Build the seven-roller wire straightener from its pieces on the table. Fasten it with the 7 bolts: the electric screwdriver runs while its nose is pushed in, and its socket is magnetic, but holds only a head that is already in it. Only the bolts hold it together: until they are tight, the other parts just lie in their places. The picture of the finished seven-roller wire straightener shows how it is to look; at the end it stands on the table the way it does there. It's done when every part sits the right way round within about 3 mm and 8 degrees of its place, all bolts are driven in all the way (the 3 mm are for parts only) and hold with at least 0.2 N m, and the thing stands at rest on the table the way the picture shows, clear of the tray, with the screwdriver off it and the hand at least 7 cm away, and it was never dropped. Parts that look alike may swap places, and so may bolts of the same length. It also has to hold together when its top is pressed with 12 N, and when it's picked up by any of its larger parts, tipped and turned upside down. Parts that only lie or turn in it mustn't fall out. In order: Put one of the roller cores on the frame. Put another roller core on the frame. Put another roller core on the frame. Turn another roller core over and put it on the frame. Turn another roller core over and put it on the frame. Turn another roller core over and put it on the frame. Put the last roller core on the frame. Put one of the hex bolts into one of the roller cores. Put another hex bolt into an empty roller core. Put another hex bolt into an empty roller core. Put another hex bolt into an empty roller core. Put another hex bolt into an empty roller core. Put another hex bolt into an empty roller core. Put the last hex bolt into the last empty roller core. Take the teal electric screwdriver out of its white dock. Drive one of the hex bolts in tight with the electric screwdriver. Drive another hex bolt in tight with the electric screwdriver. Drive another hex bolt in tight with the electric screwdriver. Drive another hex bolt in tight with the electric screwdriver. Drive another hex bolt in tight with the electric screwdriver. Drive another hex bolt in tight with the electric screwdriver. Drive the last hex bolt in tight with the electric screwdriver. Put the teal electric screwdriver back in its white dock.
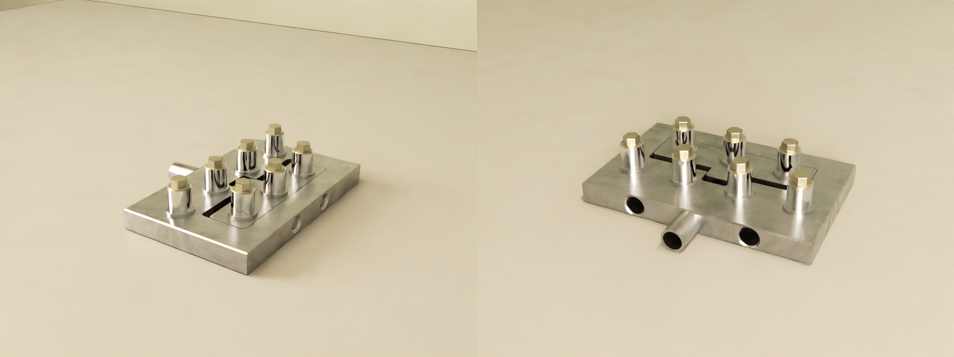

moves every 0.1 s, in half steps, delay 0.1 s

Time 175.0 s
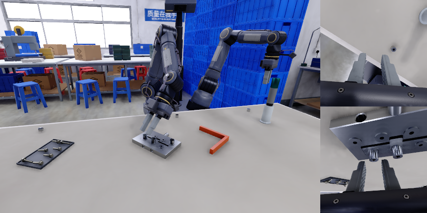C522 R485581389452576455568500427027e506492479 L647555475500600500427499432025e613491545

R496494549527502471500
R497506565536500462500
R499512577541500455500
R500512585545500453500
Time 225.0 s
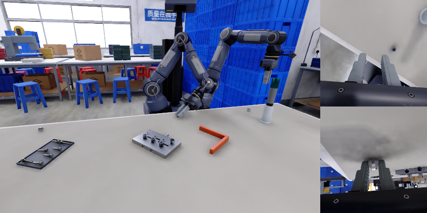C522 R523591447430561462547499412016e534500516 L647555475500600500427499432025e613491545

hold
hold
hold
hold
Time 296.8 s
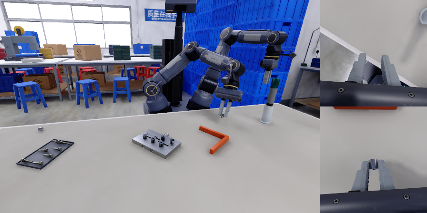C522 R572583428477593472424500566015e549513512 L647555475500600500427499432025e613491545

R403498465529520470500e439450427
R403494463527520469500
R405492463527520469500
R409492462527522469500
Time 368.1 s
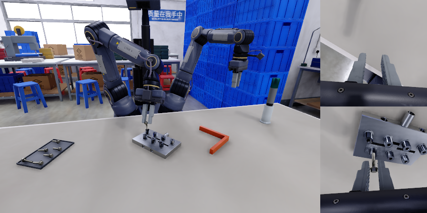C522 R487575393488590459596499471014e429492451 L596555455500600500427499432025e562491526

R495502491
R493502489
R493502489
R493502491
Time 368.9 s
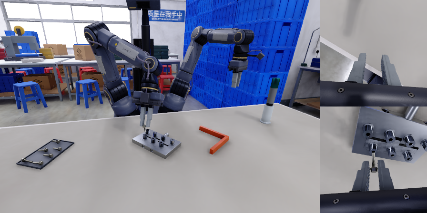C522 R485576389488590459596500471014e429493450 L596555455500600500427499432025e562491526

R498508496
R496510498
R496510500
R498506500
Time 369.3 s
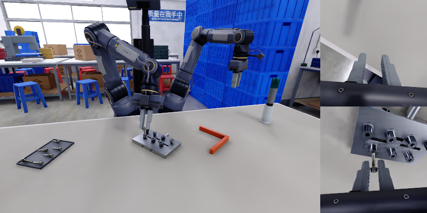C522 R485578388488590458596499471014e430493449 L596555455500600500427499432025e562491526

hold
R498502498496500500500
R498500498490500503500
R500500502485500506500
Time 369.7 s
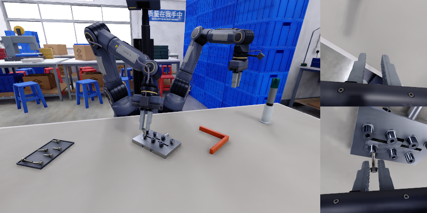C522 R485579388487589457596499471014e430494449 L596555455500600500427499432025e562491526

R501500506481500506500
R501500508477500507500
R501500506479500507500
R501502506481500506500
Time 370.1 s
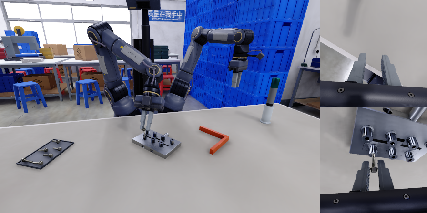C522 R485579388484582444596500471014e433493450 L596555455500600500427500432025e562491526

R499504506481500506500
R499504506484500504500
R498506502
R498508500
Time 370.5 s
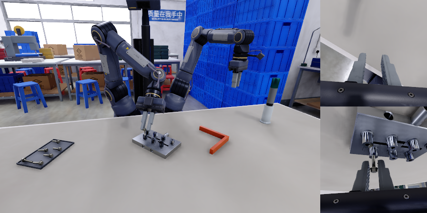C522 R485580389481574435596500471014e437492451 L596555455500600500427499432025e562491526

R496510502
R496508502
R498508502
R500508500
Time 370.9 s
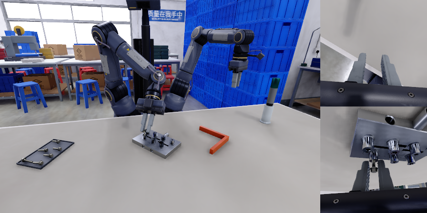C522 R485582389481574435596499471014e437493451 L596555455500600500427499432025e562491526

R498508500
hold
R498502502
hold
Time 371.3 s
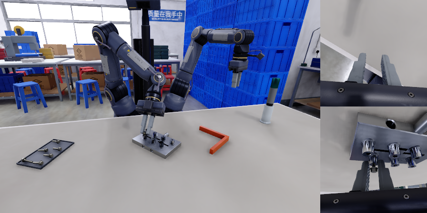C522 R485584389481574436596500471014e438493450 L596555455500600500427499432025e562491526

hold
hold
hold
R498498502500500500515
R498498502500500500506
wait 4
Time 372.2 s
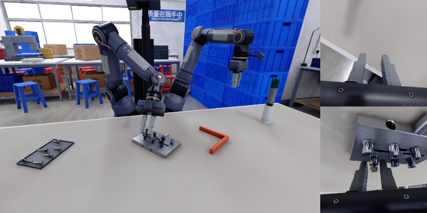C522 R485584390481574436596500471020e438493450 L596555455500600500427499432025e562491526

hold
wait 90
R498492500
R498480500
R494468499500502498500
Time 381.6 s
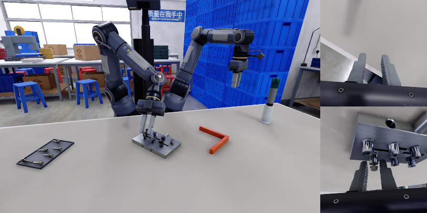C522 R485583389481574436596500471020e438493450 L596555455500600500427499432025e562491526

R488460499502504498500
R475466497508510497500
R459478491515516494500
R438494485523524491500
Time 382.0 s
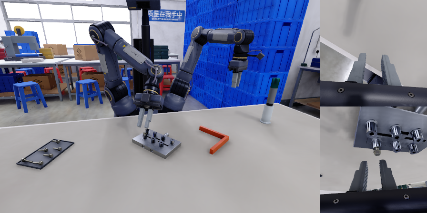C522 R482576389479577439594499466020e434491453 L596555455500600500427499432025e562491526

R422502483529530487500
R407506483532538482500
R399510482534542478500
R399510480533542476500
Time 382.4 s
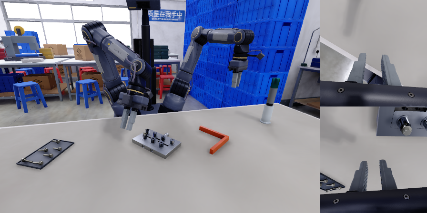C522 R465577385476589462584499445020e425492453 L596555455500600500427499432025e562491526

R398510476531542474500
R400508473529542470500
R404504475527542469500
R406502473524542467500
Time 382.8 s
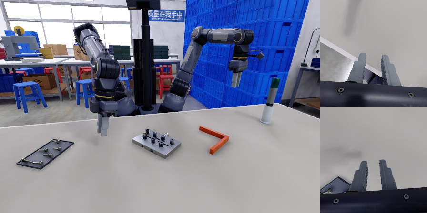C522 R444579379488599489563499422020e417494451 L596555455500600500427499432025e562491526

R410502470522542463500
R408502468520542461500
R408502466516542462500
R405502465513542460500
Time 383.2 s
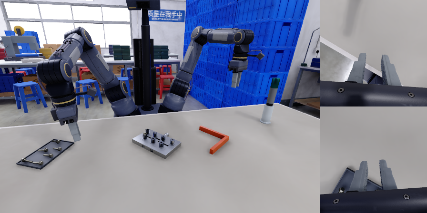C522 R424580373514599505536500407020e409499446 L596555455500600500427499432025e562491526

R407504464510542461500
R407504464507542459500
R409504464503542459500
R411508466502538462500
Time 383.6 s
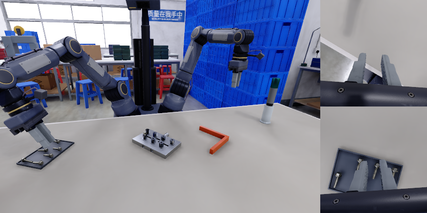C522 R404581365543590503506500400020e399509439 L596555455500600500427499432025e562491526

R428510470498532468500
R447512476497526474500
R468508486496518482500
R481504494497510490500
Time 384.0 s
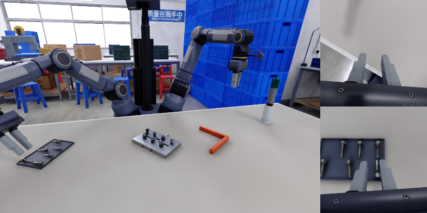C522 R390583359561579491484500401020e388521435 L596554455500600500427500432025e562491526

R494500499
hold
hold
hold
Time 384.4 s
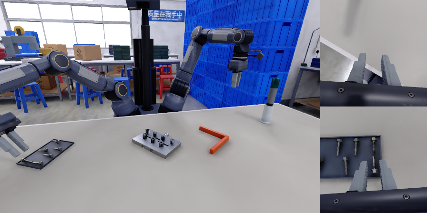C522 R389584359563577488482500402020e386523435 L596554455500600500427500432025e562491526

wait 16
R500500502500500500503
R500508500
R500518500
R500524502
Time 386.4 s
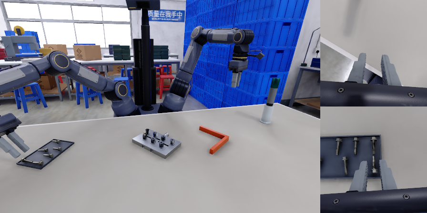C522 R389585358563577488482500402023e386523434 L596554455500600500427500432025e562491526

R502526504500500500495
R502518502
R500510500
R498502502500500500505
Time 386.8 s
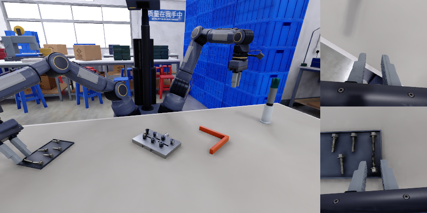C522 R389590358563577488482500402022e385525434 L596554455500600500427500432025e562491526

R500500502
hold
R500498502500500500482
hold
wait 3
